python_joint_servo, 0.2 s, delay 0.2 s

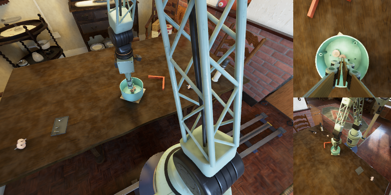R joints -7 26 130 -5 22 -64, 599 56 91, 3 -3 -100, -96 26 -4, 3. Torso joints 7. Base. Camera 48 180 670, 56 -25 -79, -41 -91 0
arm.servo_j([-0.118, 0.454, 2.266, -0.081, 0.384, -1.113])
arm.gripper.move(0.003)
torso.move(0.007)
base.move(0.000, 0.000, 0.000)

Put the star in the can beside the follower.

arm.servo_j([-0.098, 0.462, 2.247, -0.007, 0.416, -1.194])
arm.gripper.move(0.000)
